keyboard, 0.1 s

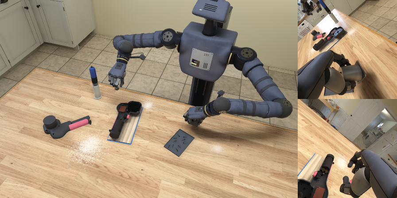R -154 818 907, -11 95 -29, -29 -30 -91, 14, tips 17 26 106, 17 68 108, 6 43 74, -10 41 66, -21 39 60. L 239 928 779, 1 100 6, 91 2 -41, 37, tips 16 -20 124, 24 -74 126, 6 -71 125, -10 -43 56, -22 -42 51. Base. Camera 1016, 0 70 71, 100 0 0

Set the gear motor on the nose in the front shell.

L> a20 r1 w9 k3 e3 j1 x15
